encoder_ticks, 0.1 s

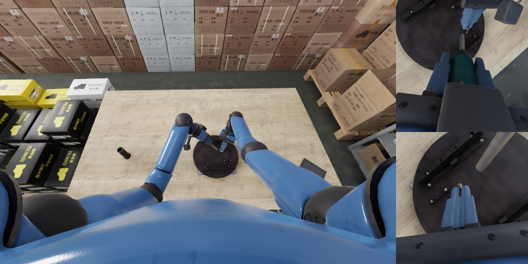R joints 1 32 34 16 -97 26, 474 -163 115, -49 28 -83, 49 87 0, 2. L joints -24 10 98 26 -94 -12, 460 -57 262, 1 -48 -87, -65 -67 36, 36. Torso joints 844. Base. Camera 98 -2 993, 50 -1 -87, -2 -100 0
2059,2415,2440,2226,944,2346,2,1780,2161,3159,2345,973,1916,36,844,0,0,2048

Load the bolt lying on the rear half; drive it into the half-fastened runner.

2117,2378,2473,2336,945,2475,0,1775,2172,3148,2358,973,1907,27,844,0,0,2048
